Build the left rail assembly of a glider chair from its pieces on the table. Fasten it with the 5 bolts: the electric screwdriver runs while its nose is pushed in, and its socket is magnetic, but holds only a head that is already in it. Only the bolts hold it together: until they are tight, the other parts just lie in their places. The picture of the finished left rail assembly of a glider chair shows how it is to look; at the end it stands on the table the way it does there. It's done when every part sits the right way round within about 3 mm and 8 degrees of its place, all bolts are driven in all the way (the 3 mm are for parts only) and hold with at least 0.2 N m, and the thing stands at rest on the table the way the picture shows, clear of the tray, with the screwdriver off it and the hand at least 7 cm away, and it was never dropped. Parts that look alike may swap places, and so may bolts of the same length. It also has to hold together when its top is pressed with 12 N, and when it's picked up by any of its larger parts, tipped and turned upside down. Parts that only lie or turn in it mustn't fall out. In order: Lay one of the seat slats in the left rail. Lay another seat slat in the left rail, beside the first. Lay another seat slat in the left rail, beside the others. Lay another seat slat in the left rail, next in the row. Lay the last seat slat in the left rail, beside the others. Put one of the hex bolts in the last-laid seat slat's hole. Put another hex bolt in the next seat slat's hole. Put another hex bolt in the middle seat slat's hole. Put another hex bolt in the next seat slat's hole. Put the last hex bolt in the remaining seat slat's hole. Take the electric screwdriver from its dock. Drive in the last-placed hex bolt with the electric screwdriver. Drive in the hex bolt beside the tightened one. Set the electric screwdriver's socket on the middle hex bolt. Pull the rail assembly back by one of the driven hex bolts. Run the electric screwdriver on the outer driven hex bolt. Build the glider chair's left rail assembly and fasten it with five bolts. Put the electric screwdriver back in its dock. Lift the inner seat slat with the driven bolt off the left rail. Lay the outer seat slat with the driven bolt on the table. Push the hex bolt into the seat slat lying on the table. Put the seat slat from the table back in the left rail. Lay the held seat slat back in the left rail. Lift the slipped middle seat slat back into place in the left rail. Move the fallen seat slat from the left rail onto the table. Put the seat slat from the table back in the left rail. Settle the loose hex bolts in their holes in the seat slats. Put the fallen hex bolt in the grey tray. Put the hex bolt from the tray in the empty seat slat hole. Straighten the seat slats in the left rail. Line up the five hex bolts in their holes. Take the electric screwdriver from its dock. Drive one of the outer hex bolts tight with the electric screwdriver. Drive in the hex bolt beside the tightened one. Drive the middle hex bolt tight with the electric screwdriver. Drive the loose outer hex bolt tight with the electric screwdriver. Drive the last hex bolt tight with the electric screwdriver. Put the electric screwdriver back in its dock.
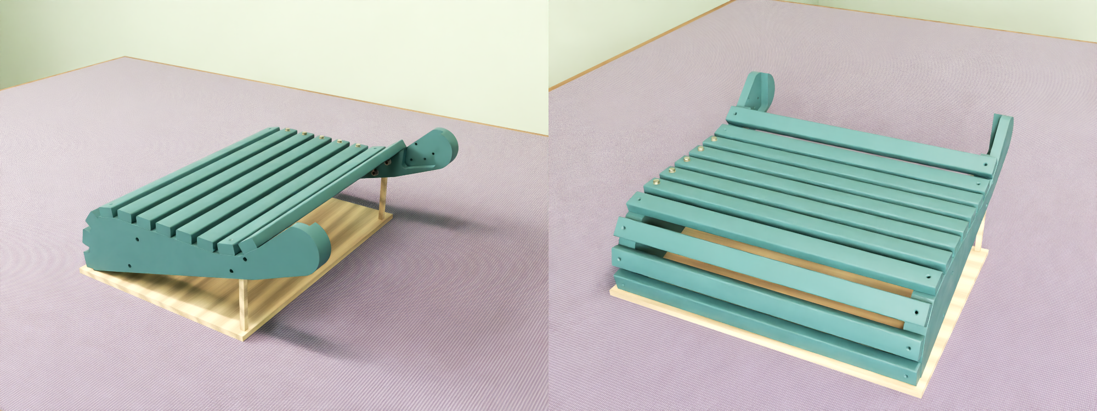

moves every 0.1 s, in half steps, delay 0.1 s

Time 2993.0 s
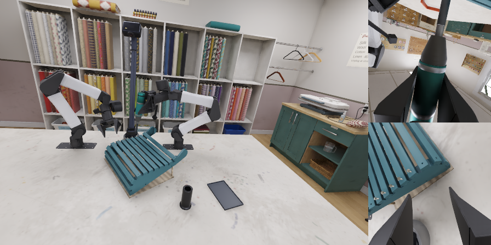C522 R406611460543575450410534473062 L438573464426516435567506426037

R506522514534508485500
R504518514
hold
hold
hold
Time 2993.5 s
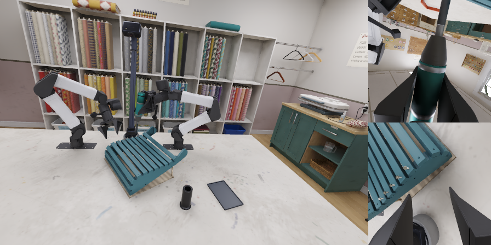C522 R407612462547578460412544481062 L438573464426516435567506426037

hold
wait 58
R500502500500500500500
R502492501491496503500
R504484499481492509500
R503480497468488516500
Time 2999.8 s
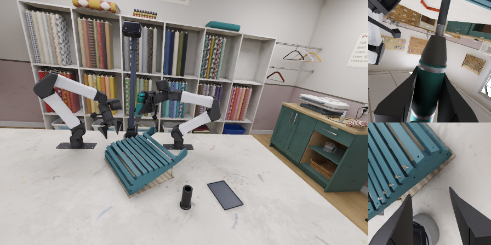C522 R407613462548579460412544482062 L438573464426516435567506426037

R502474494458484523500
R502466494451482525500
R502462494446480528500
R502460494441478531500
R506458495439478530500
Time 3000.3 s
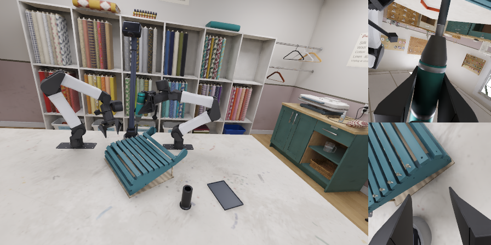C522 R407612462542576451410530470062 L438573464426516435567506426037

R509456498439476530500
R514454502439476530500
R519454506439476530500
R524456511439474530500
R527458516439474530500
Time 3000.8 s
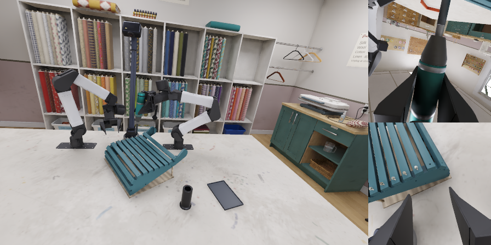C522 R407608463536566434411504455062 L438573464426516435567506426037

R527460521440472528500
R531462524442472529500
R530464526446472526500
R529468523454476522500
R523472519464480516500
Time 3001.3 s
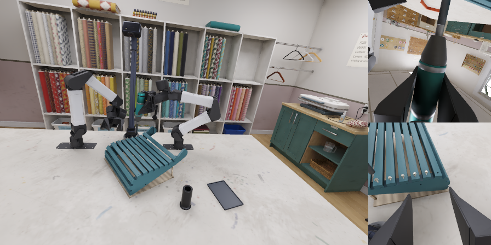C522 R411604465535551422419476447062 L438573464426516435567506426037

R518478516474484511500
hold
hold
hold
hold
